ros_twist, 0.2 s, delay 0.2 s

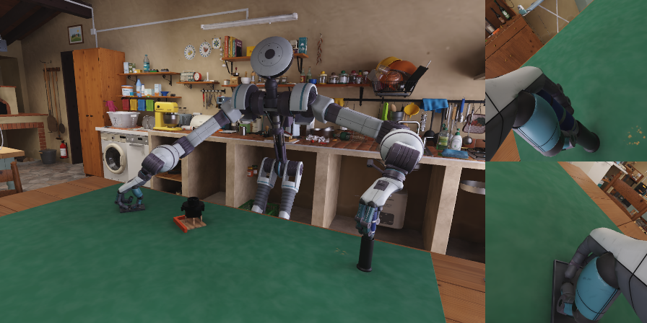R 795 -427 5, 0 0 -100, 54 -84 0, 1, tips 24 42 133, 27 74 135, 9 54 93. L 735 628 143, -1 -2 -100, -94 34 0, 27, tips 21 -33 153, 34 -80 154, 9 -81 154. Base. Camera 1669 665 531, -86 -46 -21, -48 88 2

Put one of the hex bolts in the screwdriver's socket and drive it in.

right_twist: {linear: {x: 0.004, y: -0.001, z: -0.008}, angular: {x: 0.00, y: 0.00, z: 0.00}}
right_gripper: {position: 0.001}
right_thumb: {thumb_x: 0.000, thumb_y: 0.000, thumb_z: 0.000}
right_index: {index_x: 0.000, index_y: 0.000, index_z: 0.000}
right_middle: {middle_x: 0.000, middle_y: 0.000, middle_z: 0.000}
left_twist: {linear: {x: 0.000, y: 0.000, z: 0.000}, angular: {x: 0.00, y: 0.00, z: 0.00}}
left_gripper: {position: 0.012}
left_thumb: {thumb_x: 0.000, thumb_y: 0.000, thumb_z: 0.000}
left_index: {index_x: 0.000, index_y: 0.000, index_z: 0.000}
left_middle: {middle_x: 0.000, middle_y: 0.000, middle_z: 0.000}
cmd_vel: {linear: {x: 0.000, y: 0.000}, angular: {z: 0.00}}
